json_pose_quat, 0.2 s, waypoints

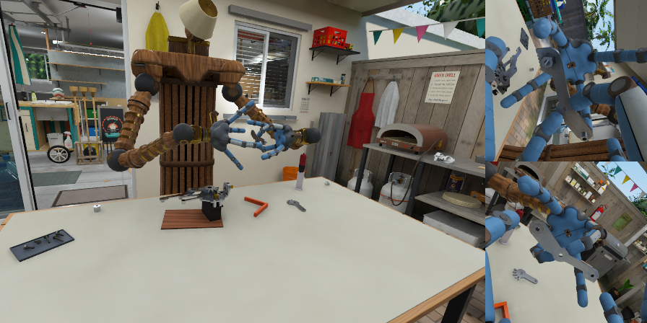R 587 183 357, -3 100 -5, 99 2 -13, 172, tips 0 -96 179, 146 0 158, 0 95 179, -146 0 158. L 579 220 351, -4 -100 -6, 51 -7 86, 20, tips 0 19 163, 115 0 177, 0 -21 163, -115 0 177. Base. Camera 1548 -196 540, -90 33 -27, 33 94 7
{"right": {"position": [0.587, 0.183, 0.357], "rotation": [0.526, -0.537, -0.484, -0.448], "gripper": 0.172, "thumb": [0.000, -0.096, 0.179], "index": [0.146, 0.000, 0.158], "middle": [0.000, 0.095, 0.179], "ring": [-0.146, 0.000, 0.158]}, "left": {"position": [0.579, 0.220, 0.351], "rotation": [0.658, 0.706, 0.178, -0.193], "gripper": 0.020, "thumb": [0.000, 0.019, 0.163], "index": [0.115, 0.000, 0.177], "middle": [0.000, -0.021, 0.163], "ring": [-0.115, 0.000, 0.177]}, "base": [0.000, 0.000, 0.000]}

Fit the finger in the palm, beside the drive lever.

{"right": {"position": [0.587, 0.197, 0.356], "rotation": [0.530, -0.537, -0.473, -0.456], "gripper": 0.173, "index": [0.146, 0.000, 0.157], "middle": [0.000, 0.096, 0.179]}, "left": {"position": [0.579, 0.221, 0.351], "gripper": 0.006, "thumb": [0.000, 0.013, 0.159], "middle": [0.001, -0.010, 0.155]}}
